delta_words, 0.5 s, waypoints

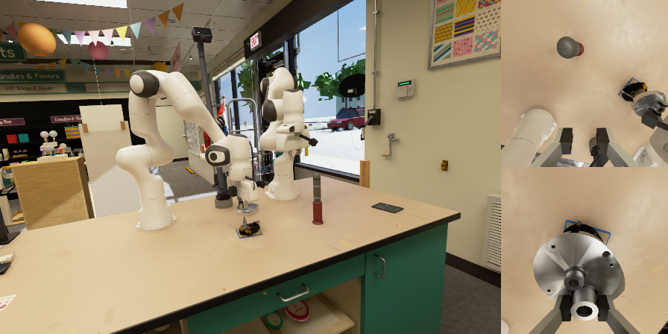R -55 338 990, -1 100 1, 49 1 -87, 27. L 183 176 1094, 0 100 0, -72 0 -70, 26. Camera 1227, -1 18 98, 100 7 0

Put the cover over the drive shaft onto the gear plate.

R left 1 down 21 away 1 tipaway 1 tipright 2 close 27 L right 0
